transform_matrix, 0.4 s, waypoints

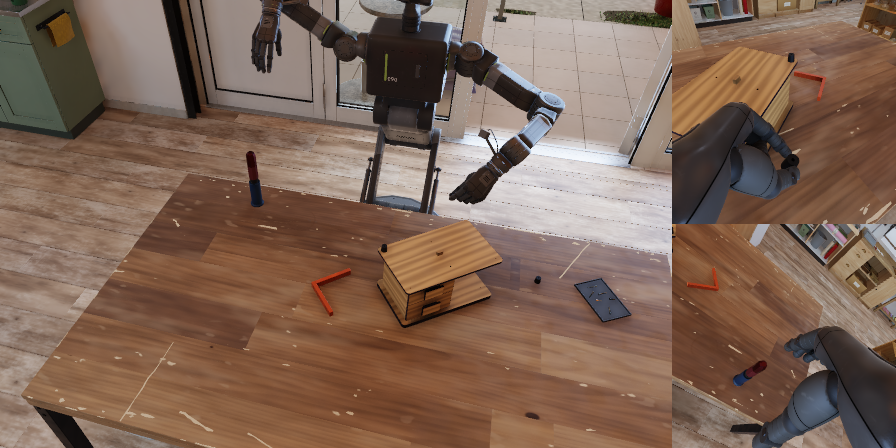R 367 -387 1246, 0 0 -100, 100 0 0, 96, tips 15 -12 123, 21 106 124, 4 106 125, -13 107 122, -28 104 102. L 552 250 965, -14 -60 -79, -97 23 0, 4, tips 15 -33 125, 15 -60 126, 7 -44 67, -10 -42 59, -21 -41 54. Base. Camera 1896 239 2065, -70 -19 -69, -26 97 -1
right matrix: 0.000 1.000 0.002 0.367 1.000 0.000 0.003 -0.387 0.003 0.002 -1.000 1.246; gripper: 0.096; thumb: 0.015 -0.012 0.123; index: 0.021 0.106 0.124; middle: 0.004 0.106 0.125; ring: -0.013 0.107 0.122; little: -0.028 0.104 0.102
left matrix: -0.181 -0.973 -0.141 0.552 -0.770 0.229 -0.595 0.250 0.612 0.001 -0.791 0.965; gripper: 0.004; thumb: 0.015 -0.033 0.125; index: 0.015 -0.060 0.126; middle: 0.007 -0.044 0.067; ring: -0.010 -0.042 0.059; little: -0.021 -0.041 0.054
base: 0.000 0.000 0.000

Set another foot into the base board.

right matrix: 0.000 1.000 0.001 0.367 1.000 0.000 0.004 -0.387 0.004 0.001 -1.000 1.246
left matrix: -0.033 -0.999 -0.034 0.617 -0.622 0.047 -0.782 0.297 0.782 -0.004 -0.623 0.967; gripper: 0.000; thumb: 0.016 -0.040 0.123; index: 0.016 -0.052 0.124; middle: 0.007 -0.044 0.066; ring: -0.010 -0.041 0.060; little: -0.021 -0.040 0.054
